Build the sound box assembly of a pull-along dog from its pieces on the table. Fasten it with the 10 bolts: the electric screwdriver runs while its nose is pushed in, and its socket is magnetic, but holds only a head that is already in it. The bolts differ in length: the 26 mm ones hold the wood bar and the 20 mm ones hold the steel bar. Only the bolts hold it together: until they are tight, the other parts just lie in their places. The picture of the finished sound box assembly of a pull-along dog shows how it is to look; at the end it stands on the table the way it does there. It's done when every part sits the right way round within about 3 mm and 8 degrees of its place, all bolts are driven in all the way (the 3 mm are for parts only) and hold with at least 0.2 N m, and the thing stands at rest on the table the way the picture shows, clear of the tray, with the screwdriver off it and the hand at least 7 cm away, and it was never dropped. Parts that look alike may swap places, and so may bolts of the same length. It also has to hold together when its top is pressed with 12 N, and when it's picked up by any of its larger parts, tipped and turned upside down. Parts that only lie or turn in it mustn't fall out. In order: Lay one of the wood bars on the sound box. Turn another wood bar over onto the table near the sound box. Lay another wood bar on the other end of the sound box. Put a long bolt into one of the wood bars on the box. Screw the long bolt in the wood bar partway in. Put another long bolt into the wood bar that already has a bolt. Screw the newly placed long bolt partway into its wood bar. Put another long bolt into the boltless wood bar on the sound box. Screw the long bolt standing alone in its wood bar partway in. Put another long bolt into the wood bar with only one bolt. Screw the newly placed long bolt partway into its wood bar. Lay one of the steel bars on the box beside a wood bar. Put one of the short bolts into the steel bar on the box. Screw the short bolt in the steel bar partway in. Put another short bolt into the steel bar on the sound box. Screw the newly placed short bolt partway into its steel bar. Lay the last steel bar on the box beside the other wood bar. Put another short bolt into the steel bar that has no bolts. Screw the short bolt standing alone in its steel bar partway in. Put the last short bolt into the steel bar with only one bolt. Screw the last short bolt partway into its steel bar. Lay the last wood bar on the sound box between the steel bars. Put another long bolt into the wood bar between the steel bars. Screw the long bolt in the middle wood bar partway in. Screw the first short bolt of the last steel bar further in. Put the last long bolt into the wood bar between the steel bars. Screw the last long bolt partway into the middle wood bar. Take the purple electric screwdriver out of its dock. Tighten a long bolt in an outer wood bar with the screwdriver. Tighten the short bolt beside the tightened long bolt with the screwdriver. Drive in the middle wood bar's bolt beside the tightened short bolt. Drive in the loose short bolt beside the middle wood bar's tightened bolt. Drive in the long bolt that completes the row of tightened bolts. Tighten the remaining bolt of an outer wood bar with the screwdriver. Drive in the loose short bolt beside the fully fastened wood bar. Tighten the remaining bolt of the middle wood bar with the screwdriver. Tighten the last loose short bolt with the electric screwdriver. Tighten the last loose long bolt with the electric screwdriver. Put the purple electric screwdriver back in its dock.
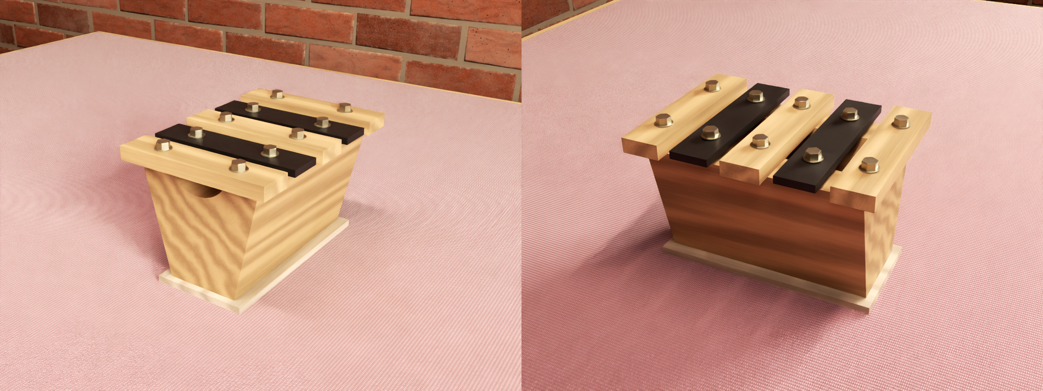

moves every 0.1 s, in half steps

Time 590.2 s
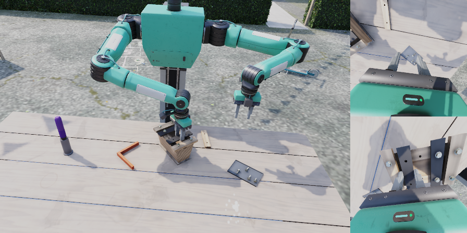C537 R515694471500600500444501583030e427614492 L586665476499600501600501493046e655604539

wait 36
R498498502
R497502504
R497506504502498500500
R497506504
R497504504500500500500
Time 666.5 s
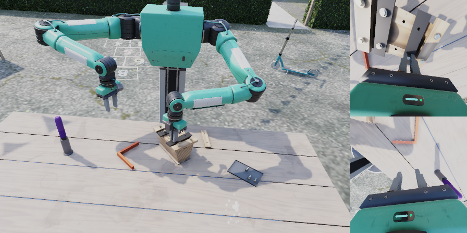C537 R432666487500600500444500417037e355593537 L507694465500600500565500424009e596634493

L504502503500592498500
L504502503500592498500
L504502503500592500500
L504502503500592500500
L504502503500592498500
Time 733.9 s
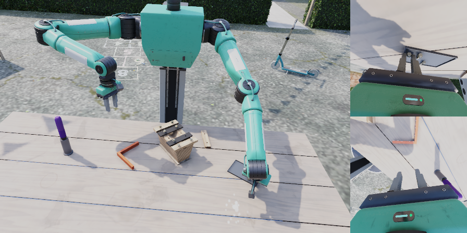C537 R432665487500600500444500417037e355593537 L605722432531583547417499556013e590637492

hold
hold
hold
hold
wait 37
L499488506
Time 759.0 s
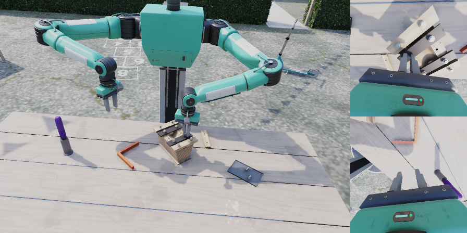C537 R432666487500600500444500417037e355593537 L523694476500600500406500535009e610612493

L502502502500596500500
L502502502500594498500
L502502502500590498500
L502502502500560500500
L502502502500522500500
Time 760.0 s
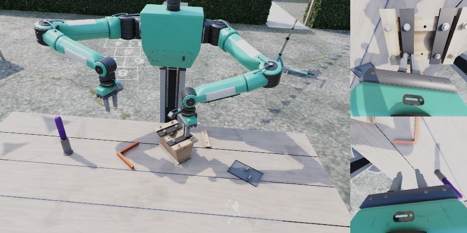C537 R432666487500600500444500417037e355593537 L523694476500600500460500592009e611616494

L502492502
hold
hold
hold
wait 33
L502492502500500500513
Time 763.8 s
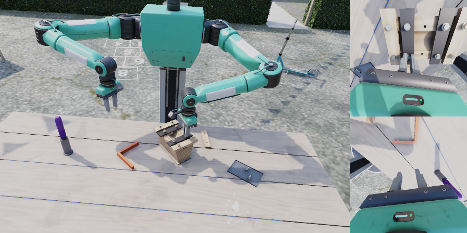C537 R432666487500600500444500417037e355593537 L523694476500600500460500592009e611615494

hold
hold
hold
hold
hold
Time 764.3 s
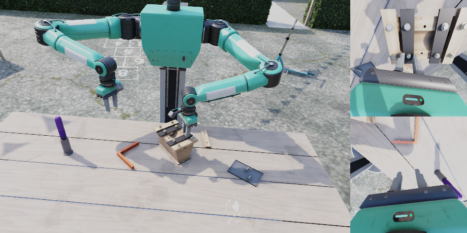C537 R432666487500600500444500417037e355593537 L523693476500600500460500592022e611615494

hold
hold
hold
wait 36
L502496502
L502492502
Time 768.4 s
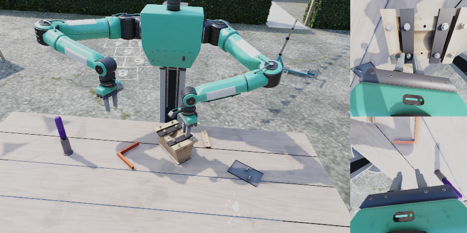C537 R432666487500600500444500417037e355593537 L523693476500600500460500592022e611615494

L502484502
L502474502500496500500
L509462508500488500500
L519452516500476500500
L537452531500462500500
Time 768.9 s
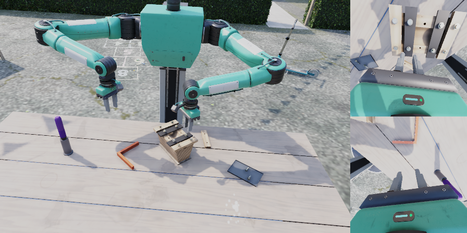C537 R432666487500600500444500417037e355593537 L525683478500600500448500586022e614611495

L556466547500446500500
L567492556500436500519
L565520555500432500500
L559540552500432500532
L550552546500438500500
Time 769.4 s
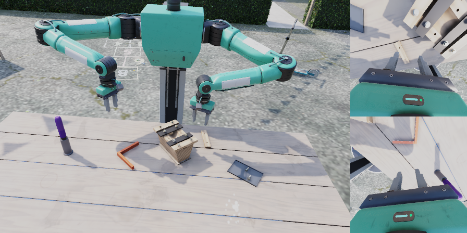C537 R432665487500600500444500417037e355593537 L542687492500600500409500541054e630613506

L545560543502444500500
L543568543502450500500
L540570538500456500500
L534568533500462500500e520526532
L527564528500470500500
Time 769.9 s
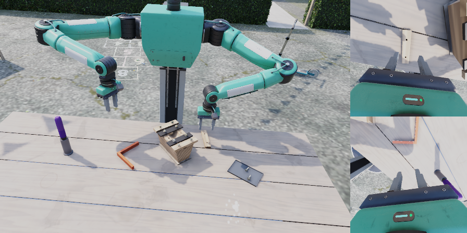C537 R432665487500600500444500417037e355593537 L552705502500600501400500500054e639622518

L517554519498480500500
L510544514500488500500
L502532509
L499520504
hold
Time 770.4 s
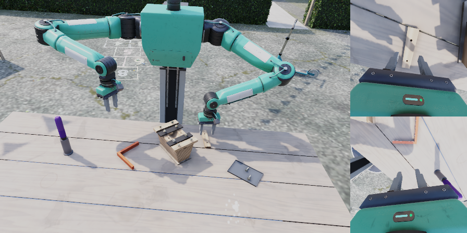C537 R432666487500600500444500417037e355593536 L554715504500600501400500492054e639627520

hold
hold
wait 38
L500502502498500500493
L500512500
L500520500
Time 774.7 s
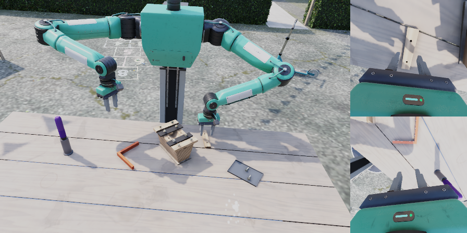C537 R432665487500600500444500417037e355593536 L553717504500600500400500492047e639628520

L502520500
L502518502
L502516502
L502514502
L502512502
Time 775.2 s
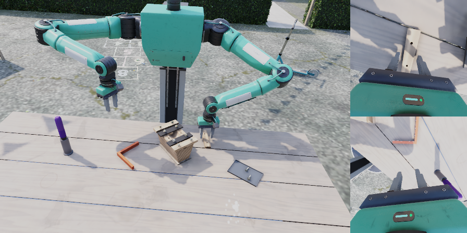C537 R432665487500600500444500417037e355593536 L554722504500600500400500493047e638630520

L500510500
L500506500
hold
hold
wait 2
L500498502500500500460
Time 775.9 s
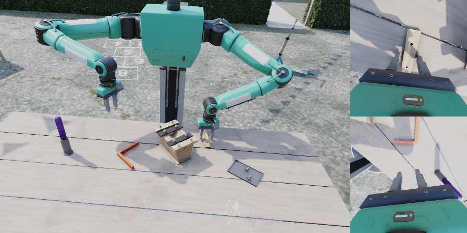C537 R432665487500600500444500417037e355593536 L554723504500600500400500492047e637631520

L500498502500500500460
L500498502500500500460
L502500502500500500490
L502498500500500500490
L502498500500500500490
hold
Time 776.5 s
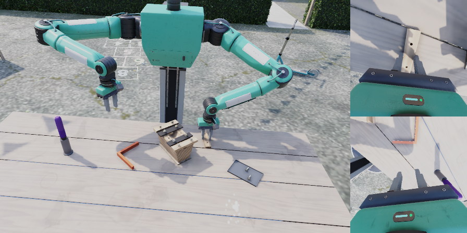C537 R432666487500600500444500417037e355593536 L554723503500600500400500492029e637631520

L500500502
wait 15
L500496502
L500486502500502500500
L498470500500504500500
L494448497500508500500
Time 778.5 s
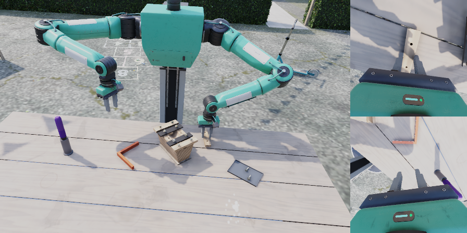C537 R432666487500600500444500417037e355593536 L553718503500600500400500495029e638629520

L491432492500512500500
L484422489500516500500e498462479
L476414485500518500500
L470410484500518500500
L466410485500518500500
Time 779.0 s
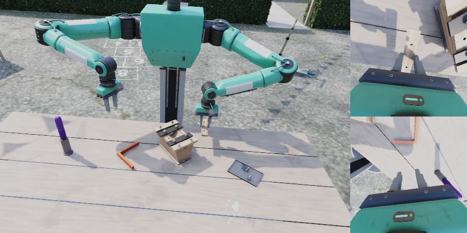C537 R432666487500600500444500417037e355593537 L548696499500600500401500510029e637620515

L461412482500520500500
L455414479500524500500
L448422476500530500500
L438432472500538500500
L429458466500546498500e430474442
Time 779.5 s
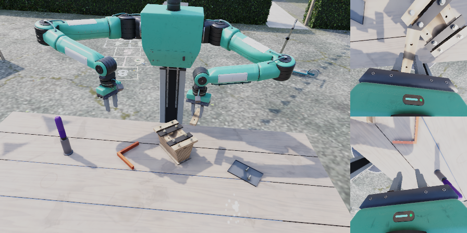C537 R432666487500600500444500417037e355593537 L533676492500600500408500538029e627611504

L422486461500552500500
L421512456500552500500
L423530455500552500500
L434536461498546502500
L446536471498536502500
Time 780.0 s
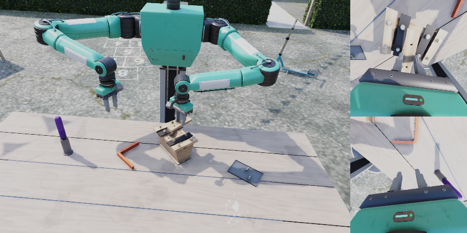C537 R432666487500600500444500417037e355592536 L513681481501600501435500576029e606612491

L465534483498524502500
L479532492500516502500
L490530498500508502500
L496528497500504500500
L498526500
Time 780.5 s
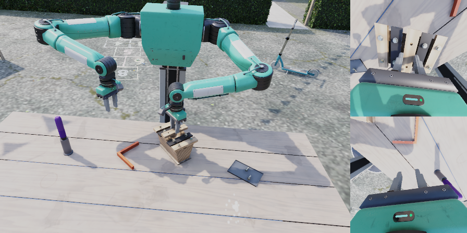C537 R432666487500600500444500417037e355592536 L509690478500600501443500582029e599616489

L500524500
L502514502
L502504502
hold
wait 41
L504502503498500502500
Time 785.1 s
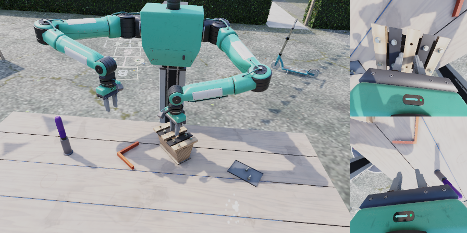C537 R432666487500600500444500417037e355592536 L508693478500600501443500582029e598618489

L504506503
L504508503
L502506502
L502504502
L502504502
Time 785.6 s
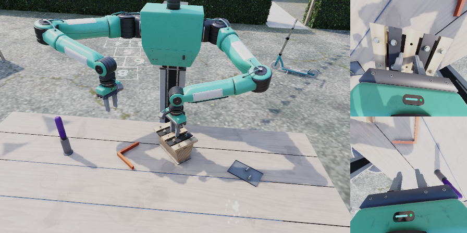C537 R432666487500600500444500417037e355592536 L509695478500600500443500582029e599619489

L502504502
L502504502
hold
hold
hold
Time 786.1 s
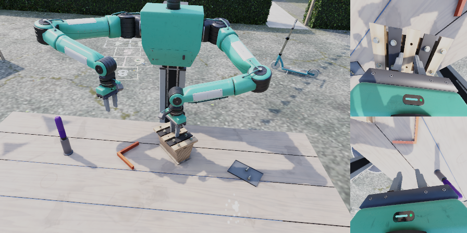C537 R432666487500600500444500417037e355592536 L509695478500600500443500582029e599619489

L502502502
hold
hold
hold
hold
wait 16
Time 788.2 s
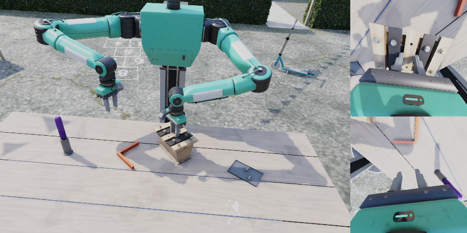C537 R432666487500600500444500417037e355592536 L509695478500600500443500582029e599619489

hold
hold
hold
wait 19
L502502502500498500500
L503502505500496500500
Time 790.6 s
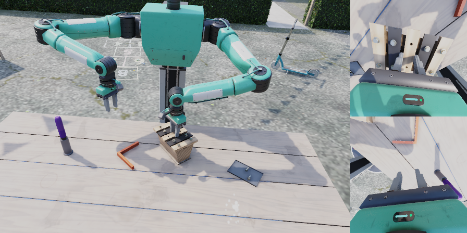C537 R432666487500600500444500417037e355592536 L509695478500600500443500582029e599619489

L505502507
L505500507502504500500
hold
L504500503500498500500
L504500503500496500500
